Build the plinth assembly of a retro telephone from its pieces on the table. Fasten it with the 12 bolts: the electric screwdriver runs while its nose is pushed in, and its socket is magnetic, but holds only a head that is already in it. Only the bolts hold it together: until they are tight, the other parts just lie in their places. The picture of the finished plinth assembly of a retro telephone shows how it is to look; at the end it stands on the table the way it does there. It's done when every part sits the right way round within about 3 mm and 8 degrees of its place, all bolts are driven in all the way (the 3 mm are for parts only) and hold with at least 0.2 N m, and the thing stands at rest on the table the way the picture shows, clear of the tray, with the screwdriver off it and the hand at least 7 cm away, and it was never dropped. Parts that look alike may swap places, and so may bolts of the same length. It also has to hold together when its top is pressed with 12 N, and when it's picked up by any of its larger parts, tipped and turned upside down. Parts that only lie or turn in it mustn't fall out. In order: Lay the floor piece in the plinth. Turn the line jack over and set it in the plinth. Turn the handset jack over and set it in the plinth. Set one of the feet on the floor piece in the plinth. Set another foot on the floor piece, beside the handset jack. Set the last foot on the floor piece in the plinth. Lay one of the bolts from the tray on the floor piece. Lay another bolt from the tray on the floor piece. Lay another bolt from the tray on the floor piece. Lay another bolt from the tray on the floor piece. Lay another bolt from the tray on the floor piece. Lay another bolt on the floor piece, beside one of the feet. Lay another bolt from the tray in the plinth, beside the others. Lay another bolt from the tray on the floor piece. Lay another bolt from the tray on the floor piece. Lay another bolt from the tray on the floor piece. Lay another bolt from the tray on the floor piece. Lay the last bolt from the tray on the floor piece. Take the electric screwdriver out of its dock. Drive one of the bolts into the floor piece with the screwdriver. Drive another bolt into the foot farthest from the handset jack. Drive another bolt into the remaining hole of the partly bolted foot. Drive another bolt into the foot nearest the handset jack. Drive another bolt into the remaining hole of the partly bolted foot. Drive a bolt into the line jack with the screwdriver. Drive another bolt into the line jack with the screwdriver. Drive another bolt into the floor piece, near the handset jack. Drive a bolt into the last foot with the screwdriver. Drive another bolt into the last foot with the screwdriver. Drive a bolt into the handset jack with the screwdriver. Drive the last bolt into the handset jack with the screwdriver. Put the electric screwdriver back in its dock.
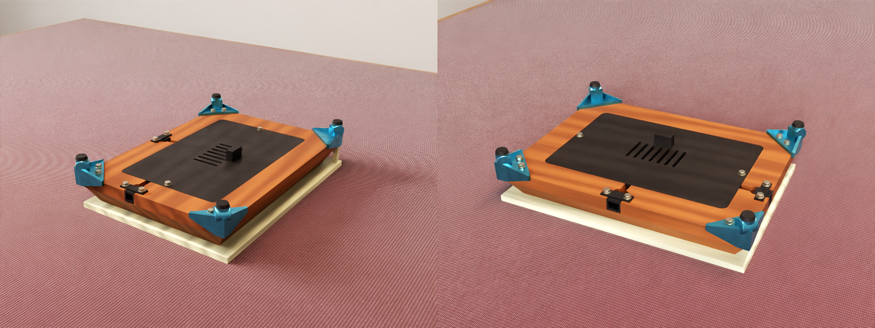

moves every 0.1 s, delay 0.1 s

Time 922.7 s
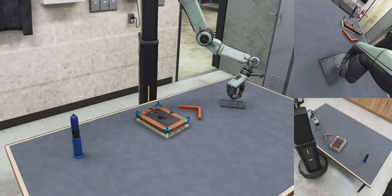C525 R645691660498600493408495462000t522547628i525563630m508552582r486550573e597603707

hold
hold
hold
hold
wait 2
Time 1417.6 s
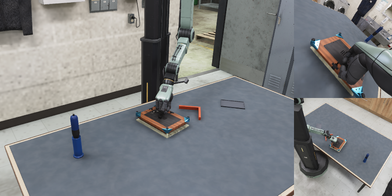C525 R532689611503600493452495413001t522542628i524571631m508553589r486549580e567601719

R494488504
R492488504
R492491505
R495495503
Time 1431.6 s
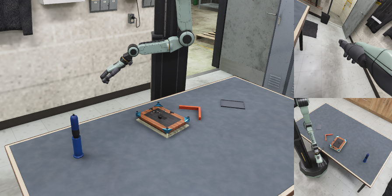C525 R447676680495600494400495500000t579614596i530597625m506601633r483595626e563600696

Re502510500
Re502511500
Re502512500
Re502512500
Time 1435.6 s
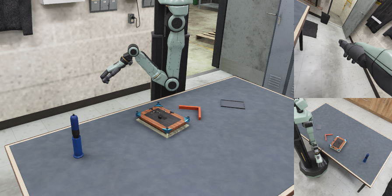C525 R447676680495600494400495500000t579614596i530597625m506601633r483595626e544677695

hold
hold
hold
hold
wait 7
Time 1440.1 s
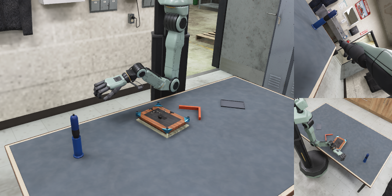C525 R441670612441581500439455436000t579614596i530597625m506601633r483595626e541678691

R497497453504486512500
R497497453505486512500
R496497454505487512500
R495497455504486511500
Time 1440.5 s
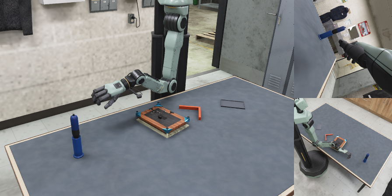C525 R440669591428569493462452421000t579614596i530597625m506601633r483595626e537677684

R494497454504486511500
R494496454505486512500
R495496454505486512500
R495497454505486512500
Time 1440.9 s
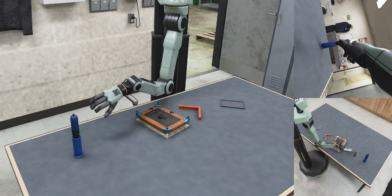C525 R437667571419557482487454412000t579614596i530597625m506601633r483595626e531675675

R493496454505486512500
R492496455505486512500
R493496455504486511500
R494497456504486511500
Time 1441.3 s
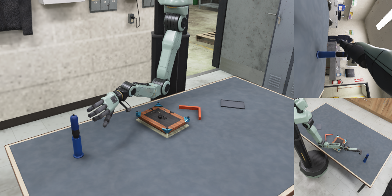C525 R435665550415543470513462408000t579614596i530597625m506601633r483595626e523671664

R494497458505487511500
R494497461505488510500
R495497462504488510500
R496498464504488509500
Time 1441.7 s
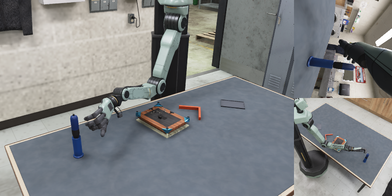C525 R433664531416532457535473410000t579614596i530597625m506601633r483595626e516664652

R497498466504489508500
R496498470504491507500
R496498478503493506500
R497498490501496503500
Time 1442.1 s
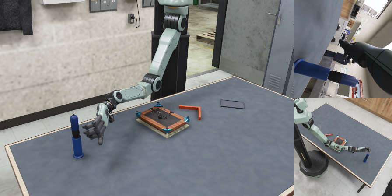C525 R431663515419524446551484416000t579614596i530597625m506601633r483595626e509655642

hold
hold
R500500500
hold
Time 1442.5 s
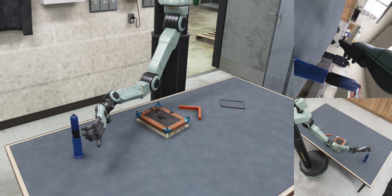C525 R431663513420522444555487417000t579614596i530597625m506601633r483595626e507653640

hold
hold
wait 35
R493500503
R484499505
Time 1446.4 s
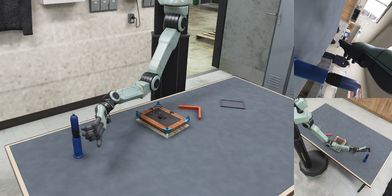C525 R431663512420523444555486417000t579614596i530597625m506601633r483595626e507653640

R476499507
R472500509
R473500509
R475501508
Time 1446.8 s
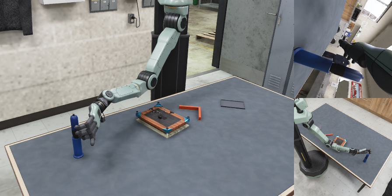C525 R421663515420523444555486417000t579614596i530597625m506601633r483595626e502650640

R480500506
R485501504
R488501504
R489500504
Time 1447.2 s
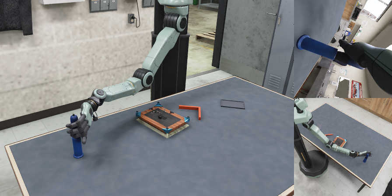C525 R412663518421523444555486417000t579614596i530597625m506601633r483595626e496647639

R493500502
hold
hold
hold
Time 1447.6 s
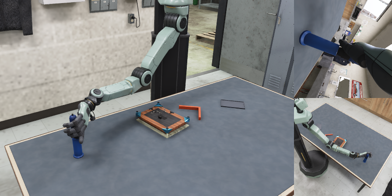C525 R410663519421523444555486417000t579615595i530597625m506601633r483595626e495645639

hold
Ri499493497m500492497r500492497
Ri499484492m500483491r501483491
Ri499485491m500484490r501484491
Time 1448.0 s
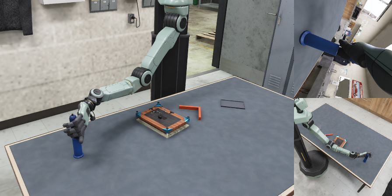C525 R410663519421523444555486417000t579615595i530595624m506599632r483592625e495645639

Ri500487490m500485489r501486489
Ri500489489m500487488r501488488
Rm500488487r500490488
Ri500502502m500491487r500492487
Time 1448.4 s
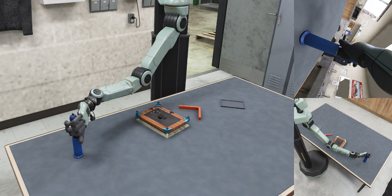C525 R410663519421523444555486417000t579615595i529576612m506577617r484571611e495645639

Rm500492486r500502503
Ri500503503m501492486
Ri500498498m500499499r500499499
Rm500499498r500498498
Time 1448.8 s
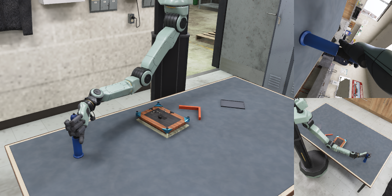C525 R410663519420523444554487417000t580615595i529578614m506566603r484568608e495645639

Ri500496497m500499497r500498497
Ri500496496m500498496r500498497
Ri500495495m500498496r500497496
Ri500496495m500498496r501497496
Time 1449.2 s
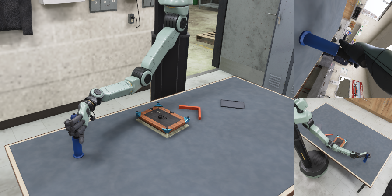C525 R410663518420523444554487417000t580615594i529574610m507566603r483566603e495645639

Rm500498495r501498497
Ri500497496m500498495r500498497
Rr500498497
Ri500497496m500498496r500498497
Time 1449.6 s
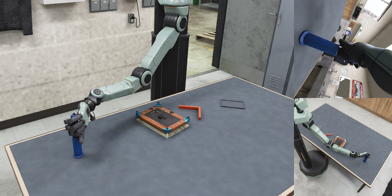C525 R409663518420523444554487417000t580615594i530571609m507564602r484563599e495645639

Rm500498496r500498497
Ri499497496m500498495r500498497
Rr500499497
Ri500497496m500498495r500499497
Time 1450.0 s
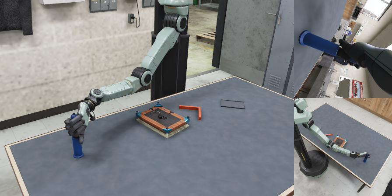C525 R409663518420523444554487417000t580615594i529570609m507562601r484561595e495645639

Rr500499497
R499498502i500497496m500498495r500499497
R499492502r500499497
R499484502i500497496m500498495r500499497
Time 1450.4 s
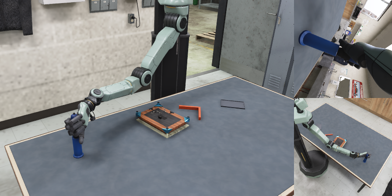C525 R409663518420523444554487417000t580615594i529569608m507561601r484560594e495645639

R500477503i500497496r500499497
R501471502i500497495r500499497
R501464501i500497495m500499495r500499497
R500458500m500499495r500499497
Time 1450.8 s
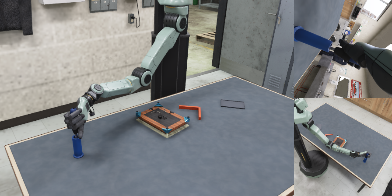C525 R409655519420522444554487417000t580615594i528566607m507559600r484558592e495645639

R500455500i501497495m500499494r500499496
R500457500
R500466500m500499494r500499496
R500477499i500497495m500499494
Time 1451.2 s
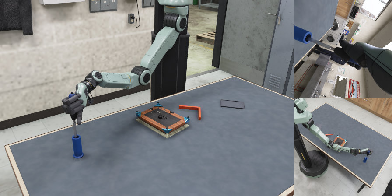C525 R409636519420522444555487417000t580615594i528564607m507557599r484556591e493643638

R500489499r500499496
Rm500499494
Ri500497495r500499496
R500499501m500499494
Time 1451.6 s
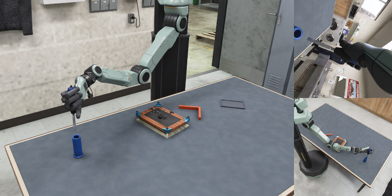C525 R409631519420522444555487417000t580615594i529563606m507555598r485554590e492641636

R500499501500500499500i500498494
Ri500498494m500499494r500499496
Ri500498494
Ri500498494m500500494
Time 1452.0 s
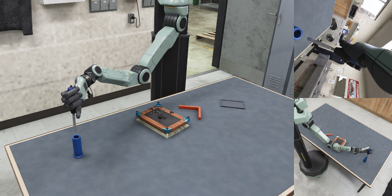C525 R409631519420523444555486417000t580615594i529561606m507554597r485553589e492641637

Ri500498494m500500493r500500496
Ri500498494
Ri500498494m500500493r500500496
Ri500498494r500500496
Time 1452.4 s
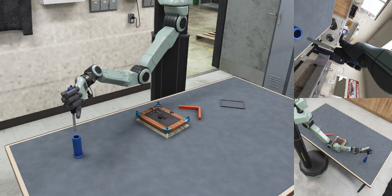C525 R409631519420522444555486417000t580615594i529560605m507553596r485552588e492641637

Rm500500493
Ri500498494r500500496
Rm500500493
Ri500498494r500500495
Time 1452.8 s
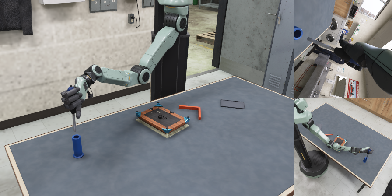C525 R409631519420522444555486417000t580615594i528559605m507552596r485551588e492641637

Rm500500493
hold
Ri500498493m500500493r500500495
hold
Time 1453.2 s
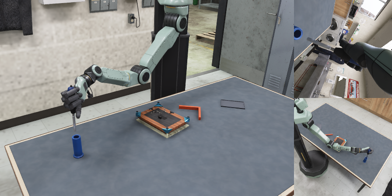C525 R409631519420522444555486417000t580615594i528558605m507551595r485550587e492641637

hold
Ri500498493m500500493
Rr499500495
Rm500501493
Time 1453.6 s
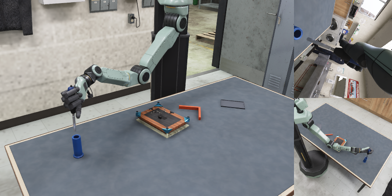C525 R409631519420522444555486417000t580615594i528557604m507550594r485549586e492641637

Ri500498493m500501492
Rr500501495
hold
Ri500498493m500501492r500501495
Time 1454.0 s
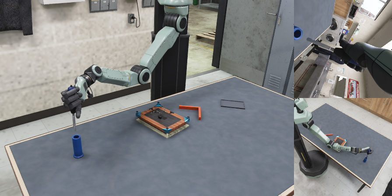C525 R409631519420522444555486417000t580615594i528556604m507549593r484548585e492641637

hold
Ri500499492r500501495
Ri500499492m500501492r500501495
hold
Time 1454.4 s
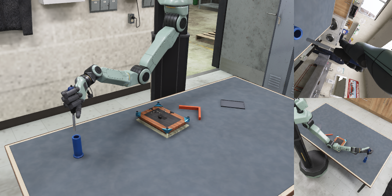C525 R409631519420522444555486417000t580615594i528555603m507548593r485547584e492641637

hold
Ri501499492r500501495
Rm500501492
hold
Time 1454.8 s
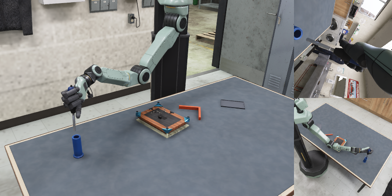C525 R409631519420522444555486417000t579615594i528554603m507547592r485547584e492641637

Ri500499492
hold
Rr500501495
Ri500499492
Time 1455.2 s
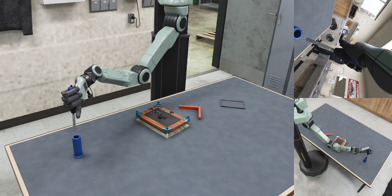C525 R409631519420522444555486417000t580615594i528554603m507547592r485546583e492641637

hold
hold
Rm500501492
hold
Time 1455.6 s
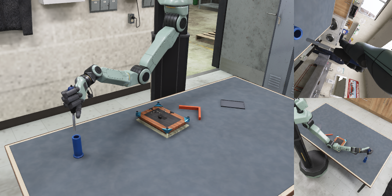C525 R409631519420522444555486417000t579615594i528553603m507546592r485546583e492641637

hold
Rr499501495 B496500500
B487500500
B477500500
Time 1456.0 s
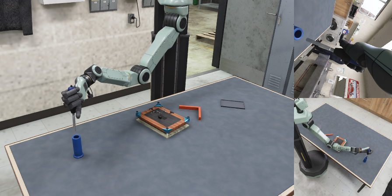C525 R409631520420523444555486417000t579615594i528553603m507546592r485545583e492641637

Rr500501495 B468500500
Ri500499492 B459500499
Rm500502492 B452500499
Rr500501495 B447500500
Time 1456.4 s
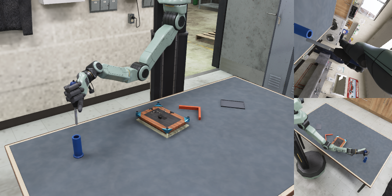C525 R408631536420523444554486417000t579615594i528553603m507546591r485545582e491641651

B444500500
B441500499
R500498501m500502492r500501495 B441500499
B442500499
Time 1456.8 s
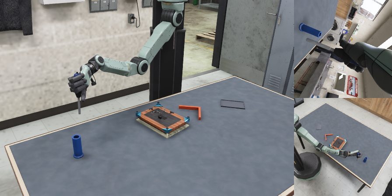C525 R406631561420522444554486417000t579615594i528552602m507546591r485545582e490641675

R501499500 B445500500
Ri501499492 B450500500
B456500500
Rm500502492 B464500499
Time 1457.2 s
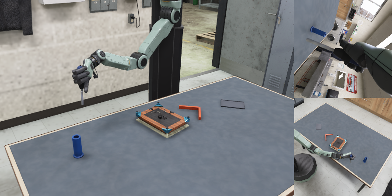C525 R405630585420522444554486417000t579615594i528552602m507545591r485545582e488641699

B472500499
Ri500499491 B482500500
Rr500501495 B492500500
Rm500502492
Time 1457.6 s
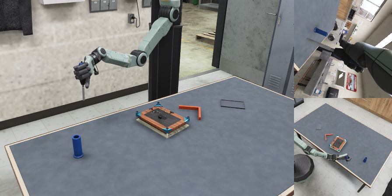C525 R404630596420522444554486417000t579615594i528552602m507545591r485544582e487641712

hold
Rr499501495
Rm500502492
hold
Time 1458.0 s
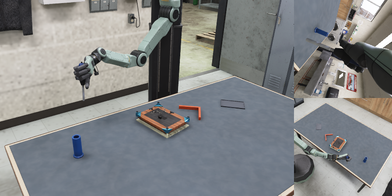C525 R404631595420522444554486417000t579615594i528551602m507545591r485544581e487641713

Rr500501495
hold
hold
Rm500502492r500501494
hold
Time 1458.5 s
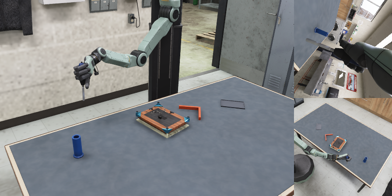C525 R404631595420522444554486417000t579615594i528551602m507545590r485544581e487641713

R501499500
R507502503500502497500m500502491
R516506506501504493500
R526510508501505490500
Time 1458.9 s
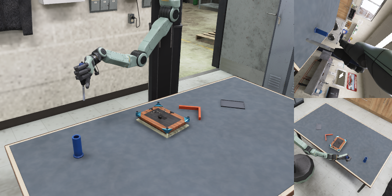C525 R405631596420524445553485416000t579615594i528551602m507544590r485543580e488642713

R531512509501507488500
R534515510501508486500
R535515509501508486500
R535517510501508486500i500500491
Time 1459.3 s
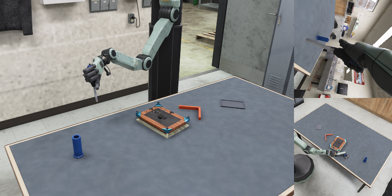C525 R418637600421538453542478412000t579615594i528551602m507544590r485543580e497650715

R536517511502508486500
R537518511502508486500
R539519512501508486500
R539520513501508486500
